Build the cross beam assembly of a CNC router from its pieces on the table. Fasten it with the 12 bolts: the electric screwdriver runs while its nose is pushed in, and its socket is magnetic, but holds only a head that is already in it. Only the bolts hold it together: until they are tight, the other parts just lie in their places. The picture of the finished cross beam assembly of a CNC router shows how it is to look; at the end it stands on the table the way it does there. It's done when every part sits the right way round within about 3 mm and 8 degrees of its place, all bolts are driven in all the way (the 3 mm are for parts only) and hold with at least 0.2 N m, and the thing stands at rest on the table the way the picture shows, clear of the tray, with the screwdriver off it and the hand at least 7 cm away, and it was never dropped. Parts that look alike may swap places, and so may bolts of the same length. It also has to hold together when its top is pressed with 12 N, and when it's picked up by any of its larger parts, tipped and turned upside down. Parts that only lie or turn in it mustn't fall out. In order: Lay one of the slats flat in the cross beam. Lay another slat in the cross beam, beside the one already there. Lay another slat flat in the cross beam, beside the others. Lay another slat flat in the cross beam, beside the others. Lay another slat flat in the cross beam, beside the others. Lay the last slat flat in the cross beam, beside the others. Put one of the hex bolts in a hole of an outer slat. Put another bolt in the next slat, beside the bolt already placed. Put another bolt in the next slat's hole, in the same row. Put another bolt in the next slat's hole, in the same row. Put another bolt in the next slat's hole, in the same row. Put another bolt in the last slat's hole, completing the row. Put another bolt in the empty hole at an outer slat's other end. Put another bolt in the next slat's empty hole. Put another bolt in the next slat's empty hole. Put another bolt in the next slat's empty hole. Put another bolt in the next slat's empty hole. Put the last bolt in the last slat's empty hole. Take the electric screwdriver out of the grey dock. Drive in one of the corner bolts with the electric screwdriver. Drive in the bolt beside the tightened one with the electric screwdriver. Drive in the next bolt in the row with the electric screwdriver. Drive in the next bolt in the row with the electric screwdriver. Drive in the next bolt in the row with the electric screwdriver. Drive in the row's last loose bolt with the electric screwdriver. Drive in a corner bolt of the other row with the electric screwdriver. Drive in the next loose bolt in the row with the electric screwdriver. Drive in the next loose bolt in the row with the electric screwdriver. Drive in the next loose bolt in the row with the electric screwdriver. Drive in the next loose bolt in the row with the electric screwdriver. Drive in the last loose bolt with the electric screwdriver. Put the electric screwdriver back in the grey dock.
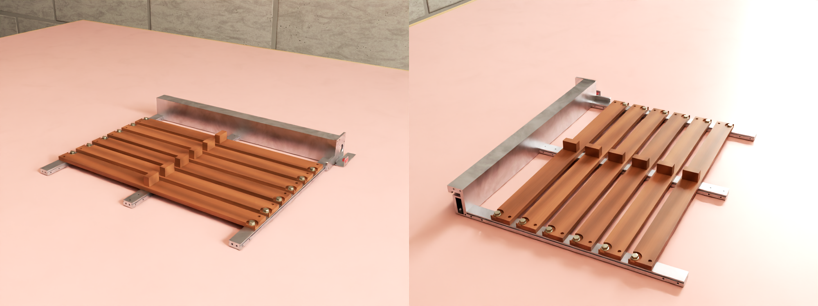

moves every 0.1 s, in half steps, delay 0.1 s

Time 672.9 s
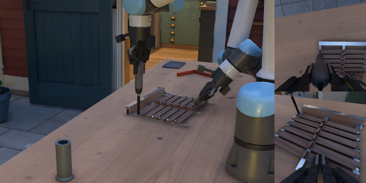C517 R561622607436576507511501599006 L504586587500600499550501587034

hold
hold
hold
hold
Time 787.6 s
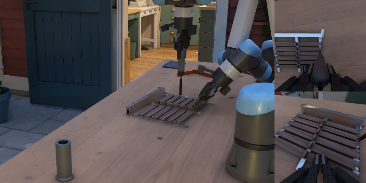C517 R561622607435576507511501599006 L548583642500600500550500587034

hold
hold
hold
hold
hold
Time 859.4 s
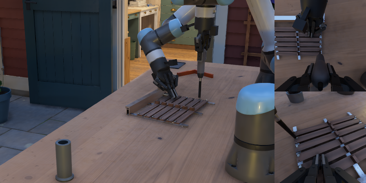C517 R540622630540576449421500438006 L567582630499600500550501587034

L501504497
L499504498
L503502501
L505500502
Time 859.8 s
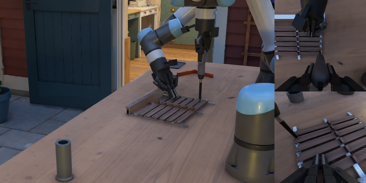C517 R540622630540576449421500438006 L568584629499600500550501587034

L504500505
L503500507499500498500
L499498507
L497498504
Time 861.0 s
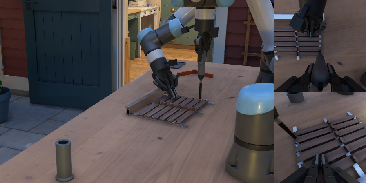C517 R540622630540576449421500438006 L568584630499600500550500587034

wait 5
L500504500
L499512498
L499516498
hold
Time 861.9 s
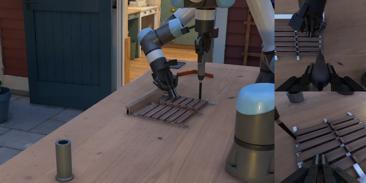C517 R540622630540576449421500438006 L568585630500600500550500587034

hold
hold
hold
hold
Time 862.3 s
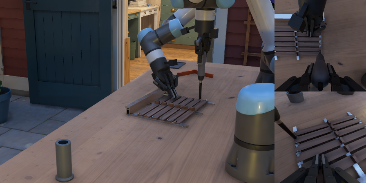C517 R540622630540576449421500438006 L568585630500600500550500587034

hold
hold
hold
hold
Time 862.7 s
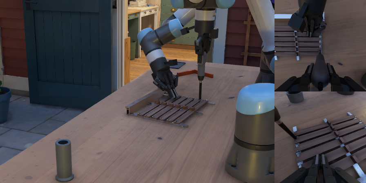C517 R540622630540576449421500438006 L568585630500600500550500587034

hold
hold
L500510500
hold
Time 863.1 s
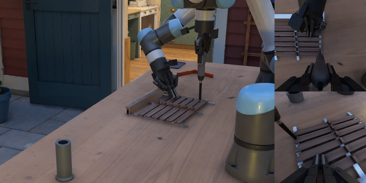C517 R540622630540576449421500438006 L568585630500600500550500587034

hold
hold
L501510497
hold
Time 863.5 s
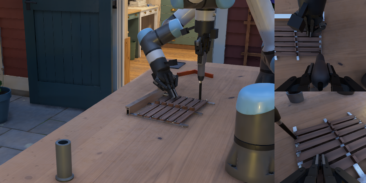C517 R540622630540576449421500438006 L568585630500600500550500587034

hold
L500510500
hold
hold
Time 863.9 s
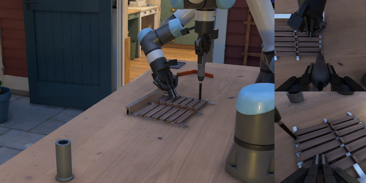C517 R540622630540576449421500438006 L568586630500600500550501587034

hold
hold
L499510498
hold
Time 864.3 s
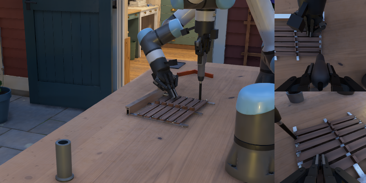C517 R540622630540576449421500438006 L568586630500600500550501587034

hold
hold
L502510499
hold
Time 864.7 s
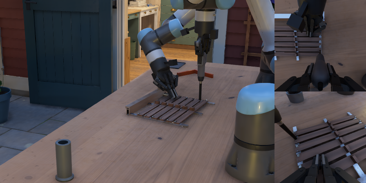C517 R540622630540576449421500438006 L568586630500600500550500587034

hold
L499510498
hold
hold
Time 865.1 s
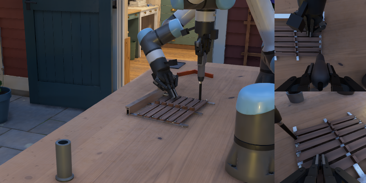C517 R540622630540576449421500438006 L568586630500600500550500587034

hold
hold
hold
L500512500
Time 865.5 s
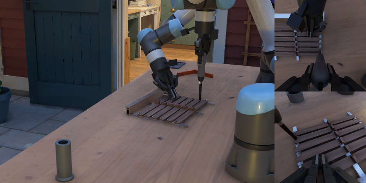C517 R540622630540576449421500438006 L568586630500600500550500587034

hold
hold
hold
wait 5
L501508497
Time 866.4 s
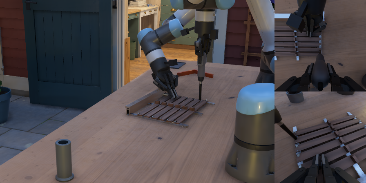C517 R540622630540576449421500438006 L568586630500600499550501587034

L501502497
L499492498
L500482500
L507480497
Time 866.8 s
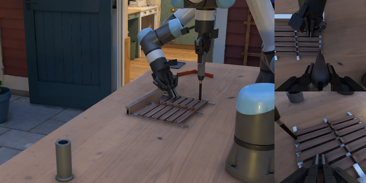C517 R540622630540576449421500438006 L568585630500600500550500587034

L516480492
L520490491
L520494491
L514496493
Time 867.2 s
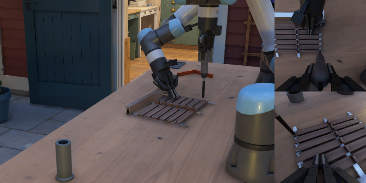C517 R540622630540576449421500438006 L572582628500600499550501587034

L509496496
hold
L500500500
hold
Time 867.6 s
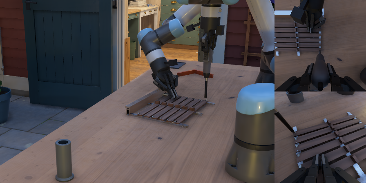C517 R540622630540576449421500438006 L573581628500600499550501587034

hold
hold
hold
hold
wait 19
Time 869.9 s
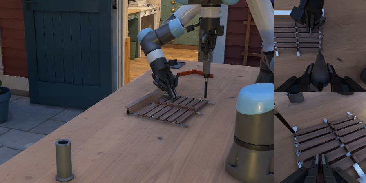C517 R540622630540576449421500438006 L573582628500600499550501587034

hold
hold
hold
hold
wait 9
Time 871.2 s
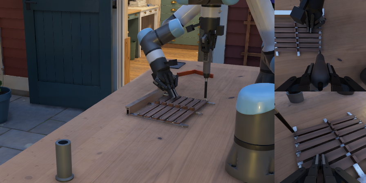C517 R540622630540576449421500438006 L573582628500600499550501587034

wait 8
L502498499
L504498498
L504500498
L504502498
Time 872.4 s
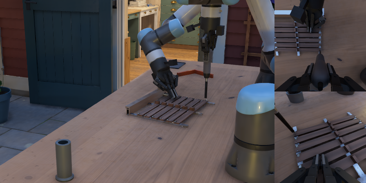C517 R540622630540576449421500438006 L573582628500600499550501587034

L504504498
L502506499
L500506500
L500504500
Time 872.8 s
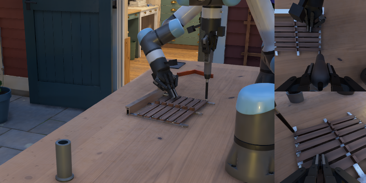C517 R540622630540576449421500438006 L574583628500600499550501587034

L499502498
L497500495
L497500493
L501500493
